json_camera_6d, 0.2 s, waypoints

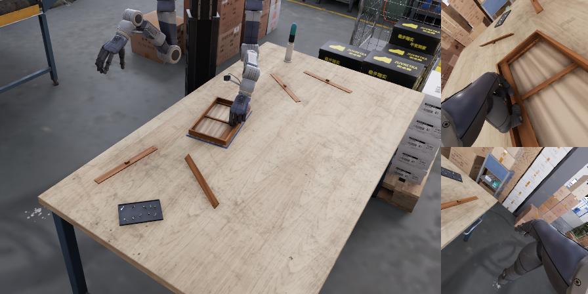R -458 -336 1806, -19 88 43, -47 30 -83, 96, tips 15 -12 123, 21 106 124, 4 106 125, -13 107 122, -28 104 102. L 62 -105 1905, -8 79 61, 38 -54 75, 10, tips 17 -29 107, 18 -64 108, 6 -44 66, -10 -42 59, -22 -41 54. Base. Camera 1115, 7 -78 -62
{"right": {"position": [-0.458, -0.336, 1.806], "rotation": [0.859, 0.366, -0.359, -0.474, 0.304, -0.826], "gripper": 0.096, "thumb": [0.015, -0.012, 0.123], "index": [0.021, 0.106, 0.124], "middle": [0.004, 0.106, 0.125], "ring": [-0.013, 0.107, 0.122], "little": [-0.028, 0.104, 0.102]}, "left": {"position": [0.062, -0.105, 1.905], "rotation": [-0.921, -0.293, 0.259, 0.383, -0.543, 0.747], "gripper": 0.010, "thumb": [0.017, -0.029, 0.107], "index": [0.018, -0.064, 0.108], "middle": [0.006, -0.044, 0.066], "ring": [-0.010, -0.042, 0.059], "little": [-0.022, -0.041, 0.054]}, "base": [0.000, 0.000, 0.000]}

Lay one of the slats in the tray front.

{"right": {"position": [-0.458, -0.336, 1.806], "rotation": [0.859, 0.366, -0.358, -0.474, 0.303, -0.827], "gripper": 0.096, "thumb": [0.015, -0.012, 0.123], "index": [0.021, 0.106, 0.124], "middle": [0.004, 0.106, 0.125], "ring": [-0.013, 0.107, 0.122], "little": [-0.028, 0.104, 0.102]}, "left": {"position": [0.062, -0.105, 1.905], "rotation": [-0.921, -0.293, 0.259, 0.383, -0.543, 0.747], "gripper": 0.012, "thumb": [0.017, -0.028, 0.107], "index": [0.018, -0.067, 0.108], "middle": [0.006, -0.044, 0.069], "ring": [-0.010, -0.042, 0.061], "little": [-0.021, -0.039, 0.056]}, "base": [0.000, 0.000, 0.000]}
